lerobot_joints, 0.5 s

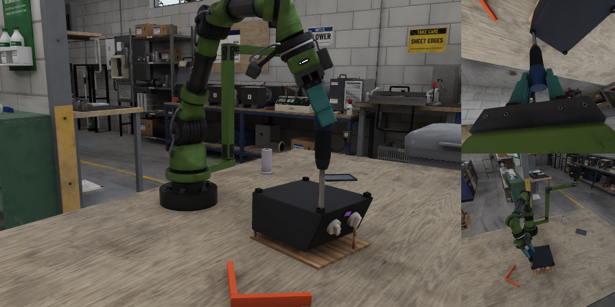R joints 11 21 -17 75 3 88 -90, 486 -125 297, 35 24 -91, -54 84 1, 34. Camera 821 -805 378, -62 76 -20, 77 64 0
{"j1.pos": 11.4, "j2.pos": 21.3, "j3.pos": -16.8, "j4.pos": 74.6, "j5.pos": 3.2, "j6.pos": 87.8, "j7.pos": -90.3, "grip.pos": 36}

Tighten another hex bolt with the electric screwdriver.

{"j1.pos": 11.1, "j2.pos": 20.6, "j3.pos": -16.9, "j4.pos": 75.6, "j5.pos": 3.2, "j6.pos": 86.7, "j7.pos": -90.0, "grip.pos": 1}
